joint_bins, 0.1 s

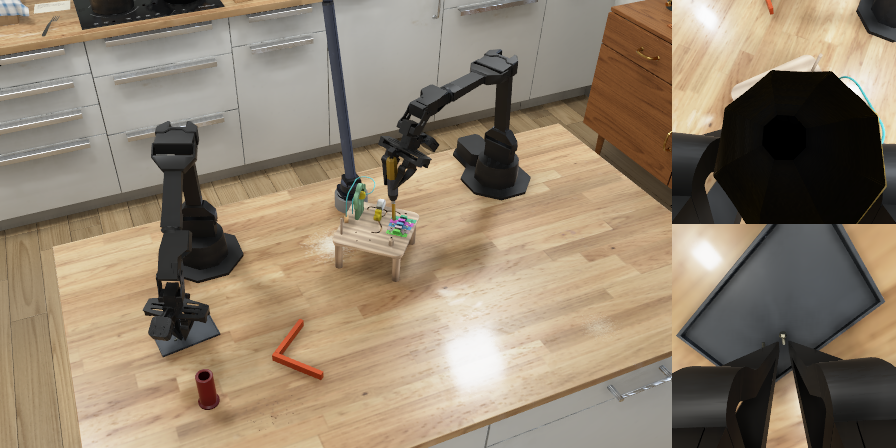R joints -23 6 126 0 48 9, 352 -593 19, 1 -1 -100, 53 85 0, 9. L joints 68 8 83 1 63 -2, 240 13 232, 16 -42 -90, -94 -33 -1, 28. Camera 1589 -671 1310, -73 28 -63, 37 93 -1

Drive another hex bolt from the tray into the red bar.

128 129 128 128 127 128 33 128 128 128 128 128 128 87
